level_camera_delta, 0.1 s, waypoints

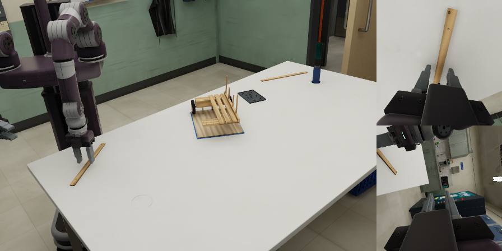R -692 582 1139, 84 1 -54, 1 -100 -1, 28. L -472 761 1208, 0 100 -1, -98 0 18, 42. Base. Camera 794, -4 47 88, 100 8 0

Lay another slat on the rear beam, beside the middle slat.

R499500500500500500500 L501506500500502500500 B500499499
